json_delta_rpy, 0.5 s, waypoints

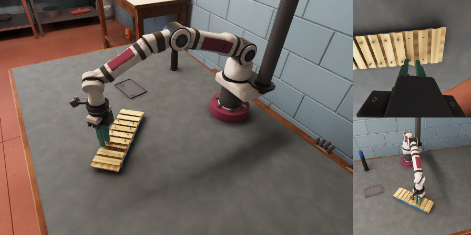R 551 -42 52, 1 -2 -100, 79 61 0, 18. Camera 667 580 685, -42 -63 -66, -85 53 4

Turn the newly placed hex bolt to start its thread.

{"arm": {"position": {"x": 0.3, "y": 0.8, "z": -1.3}, "rotation": {"roll": 0.7, "pitch": 0.7, "yaw": 0.1}, "grip": 0.29}}
